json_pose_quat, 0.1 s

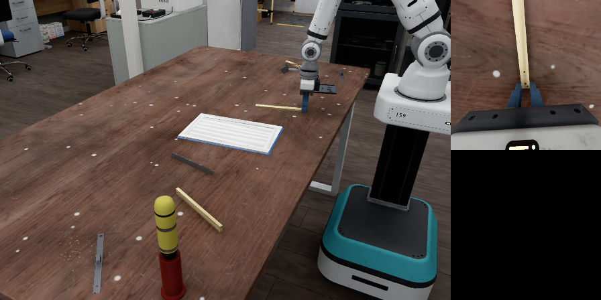R 133 -375 13, 0 0 -100, -97 -24 0, 16. Base. Camera 1450 -61 603, -77 -38 -51, -44 90 0
{"arm": {"position": [0.133, -0.375, 0.013], "rotation": [0.001, 0.787, -0.617, 0.002], "gripper": 0.016}, "base": [0.000, 0.000, 0.000]}

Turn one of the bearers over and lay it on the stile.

{"arm": {"position": [0.131, -0.375, 0.030], "rotation": [-0.024, 0.795, -0.606, -0.030], "gripper": 0.015}}
